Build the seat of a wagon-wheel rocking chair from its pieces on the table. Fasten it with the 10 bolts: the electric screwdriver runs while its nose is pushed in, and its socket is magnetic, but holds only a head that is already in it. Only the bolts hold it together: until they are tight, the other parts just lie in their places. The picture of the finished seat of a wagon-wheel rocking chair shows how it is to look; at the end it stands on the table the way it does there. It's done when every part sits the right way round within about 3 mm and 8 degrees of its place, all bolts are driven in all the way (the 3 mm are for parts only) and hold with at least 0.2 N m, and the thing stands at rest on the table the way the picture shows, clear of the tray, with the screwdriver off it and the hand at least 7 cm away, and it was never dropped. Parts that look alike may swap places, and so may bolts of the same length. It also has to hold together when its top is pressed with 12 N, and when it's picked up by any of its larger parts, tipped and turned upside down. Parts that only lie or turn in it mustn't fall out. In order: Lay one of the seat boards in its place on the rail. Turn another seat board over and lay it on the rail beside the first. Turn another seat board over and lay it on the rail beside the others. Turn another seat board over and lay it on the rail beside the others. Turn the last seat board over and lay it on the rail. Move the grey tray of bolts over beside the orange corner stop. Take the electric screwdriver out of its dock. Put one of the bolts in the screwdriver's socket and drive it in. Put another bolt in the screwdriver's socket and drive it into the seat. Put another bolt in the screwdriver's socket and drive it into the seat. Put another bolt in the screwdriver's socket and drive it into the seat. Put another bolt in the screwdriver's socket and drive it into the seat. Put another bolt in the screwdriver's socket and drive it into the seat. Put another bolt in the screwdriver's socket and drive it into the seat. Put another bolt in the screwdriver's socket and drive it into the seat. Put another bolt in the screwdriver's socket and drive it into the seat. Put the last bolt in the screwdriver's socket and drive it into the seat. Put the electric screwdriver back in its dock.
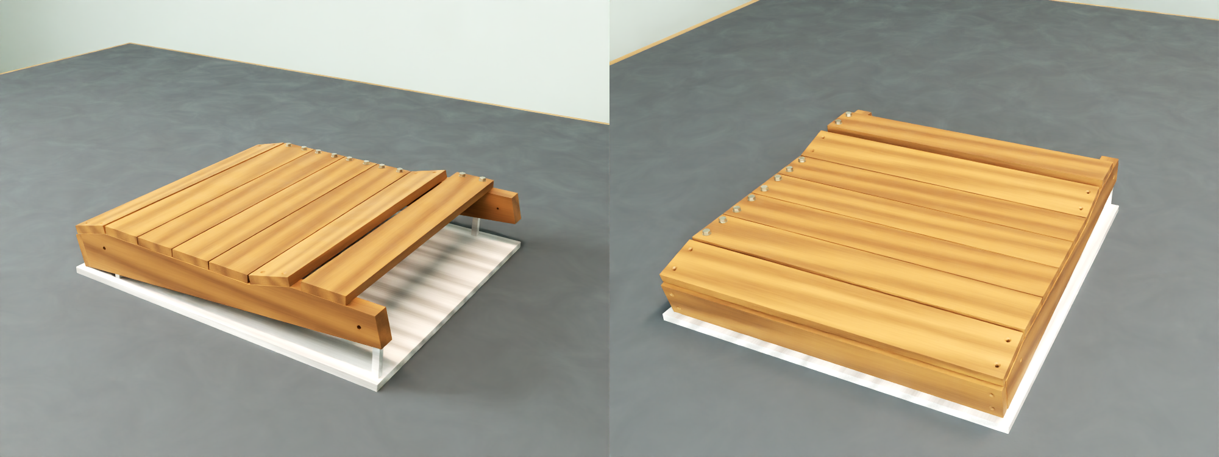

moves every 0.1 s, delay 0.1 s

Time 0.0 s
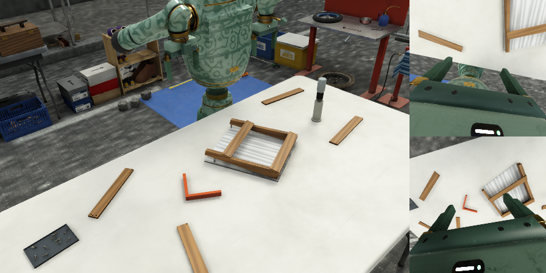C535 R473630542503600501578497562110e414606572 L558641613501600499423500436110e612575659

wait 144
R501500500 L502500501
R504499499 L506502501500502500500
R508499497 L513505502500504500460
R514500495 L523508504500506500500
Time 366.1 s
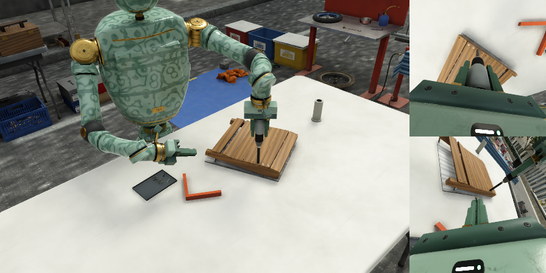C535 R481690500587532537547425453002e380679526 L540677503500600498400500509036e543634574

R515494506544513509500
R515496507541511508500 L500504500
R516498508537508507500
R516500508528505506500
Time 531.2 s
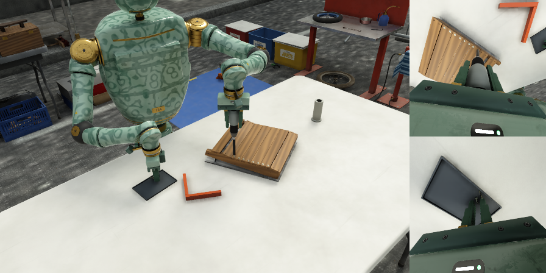C535 R440722502501600503488497599012e372677523 L517673514500600498400500509036e546633578

L499501499
hold
L500499500
hold
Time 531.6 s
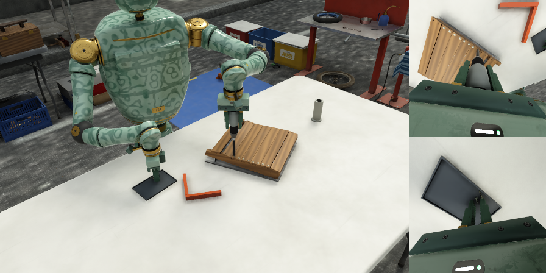C535 R440722502501600503488497599012e372677523 L517674514500600498400500509036e546634578

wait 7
R499501500500500500495
L500501500
R500501500 L500503500
L500505500
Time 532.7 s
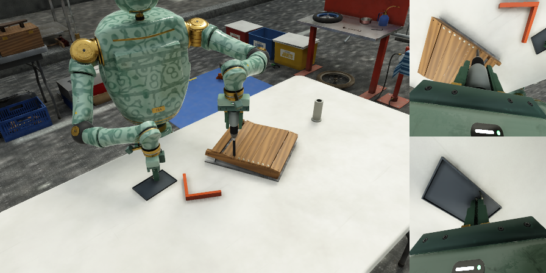C535 R440722502501600503488497599004e371677523 L517675513500600499400500509036e546634579

R500500501500500500495 L500505501
L500505501
L500505500
hold
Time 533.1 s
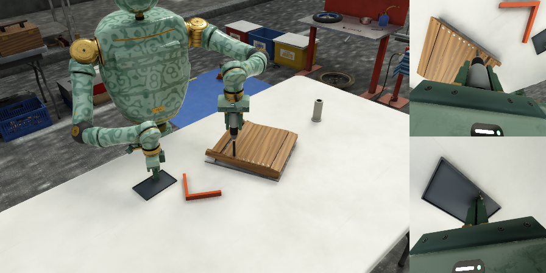C535 R440722502501600503488497599002e371677523 L517676514500600498400500509036e546635579

hold
R501496500500501500500
R501492500501503499500
R503487500502507496500 L500504500
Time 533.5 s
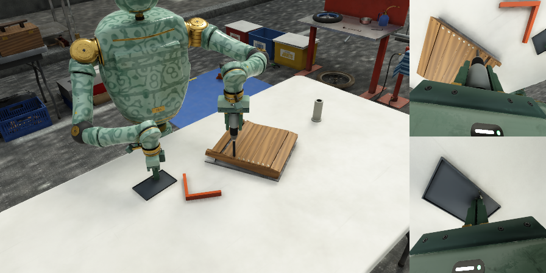C535 R440721502501600503489497599002e372677522 L517676513500600499400500509036e546635579

R506484501504514494500
R511483501507522491500
R516483501510527489500 L500504501
R520484501512531488500e501504504
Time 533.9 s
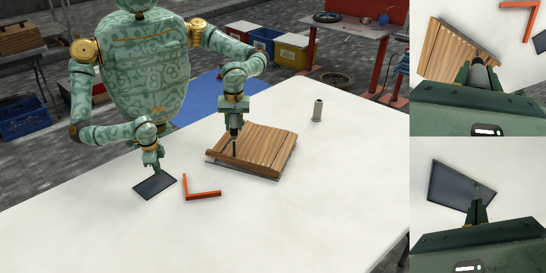C535 R444714502514599509514489598002e370675521 L517676513500600499400500509036e546635579

R522486500515534487500
R523487501518534488500
R524487500520533489500 L500504500
R524487501522533490500e506507509
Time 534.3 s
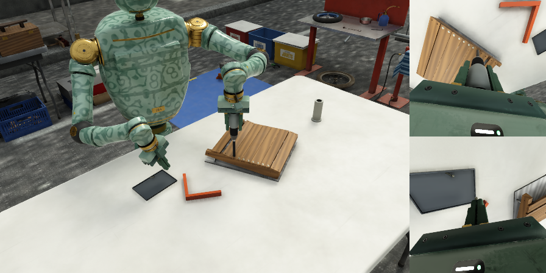C535 R453708502538591518555462574002e371677523 L517676513500600499400500509036e546635579

R523487501524532491500
R523486501525530492500
R523486501527528493500
R523485500529526494500 L500504500
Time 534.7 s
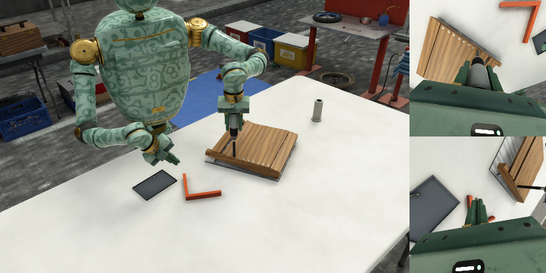C535 R464702502561575526572434522002e374679526 L517676513500600499400500509036e546636579

R523485500531525494500e512506509
R522485500532523495500
R522485501534521496500 L500504501
R522484500535519497500
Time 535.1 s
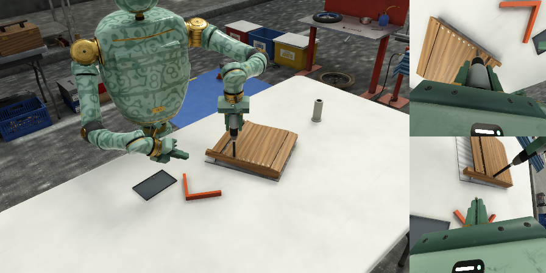C535 R474695501577555532564433462002e379681529 L517677513500600499400500509036e546636579

R521485500536517497500
R521486501537515498500e516503508 L500504500
R522489503537512498500
R522493506533509498500
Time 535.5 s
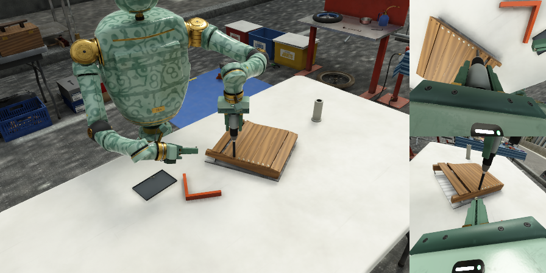C535 R483689501588531537546465418002e385682531 L517677513500600499400500509036e546636579

R521496507528506499500
R519498508521504499500
R516500507513502500500 L500504500
R511501505506501500500
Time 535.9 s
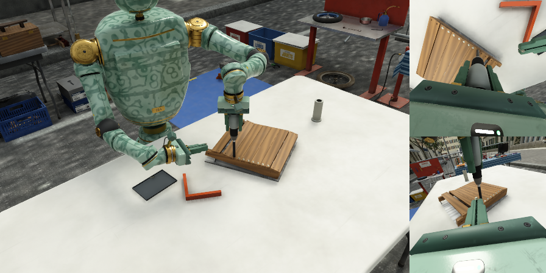C535 R492688504591514538539498408002e392682534 L517677513500600499400500509036e546636579

R507500503 L500504501
hold
L500504500
L500504500
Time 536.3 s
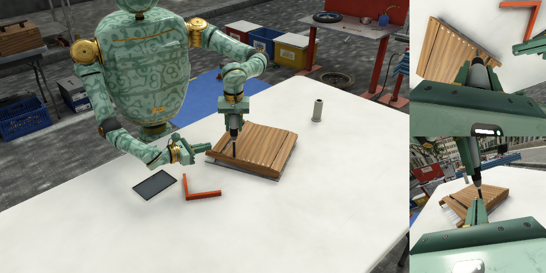C535 R495688505592512538538501408002e394682535 L517677514500600498400500509036e546636579

hold
hold
hold
hold
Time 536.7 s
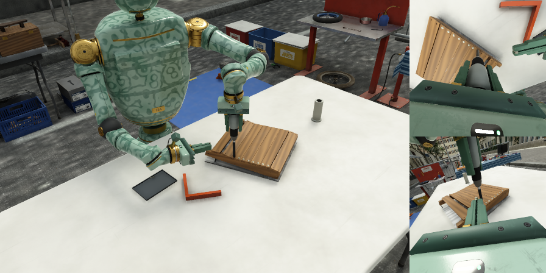C535 R495688505592512538538501408002e394682535 L517677513500600499400500509036e546636579

hold
hold
hold
hold
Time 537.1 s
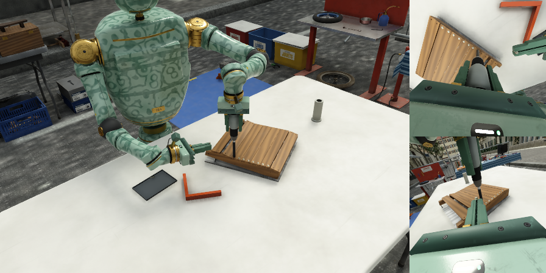C535 R495688505592512538538501408002e394682535 L517677514500600499400500509036e546636579

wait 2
L500503501
L500500501
L500498500
L500498500
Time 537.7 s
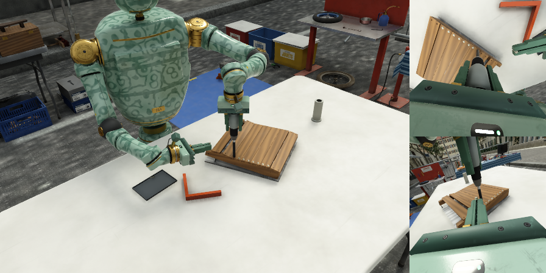C535 R495688505592512538538501408002e394682535 L517677514500600498400500509036e546636579

L500498500
L500497501
hold
L499497501
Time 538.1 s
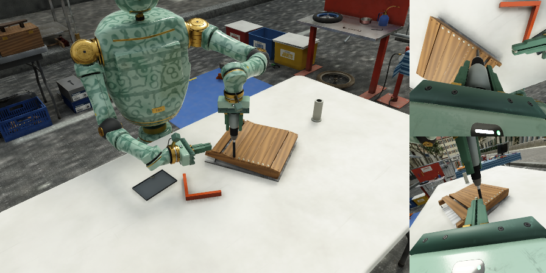C535 R495688505592512538538501408002e394682535 L517676514499600498400500509036e546635579

L499496500
L500496500
L501497500
hold
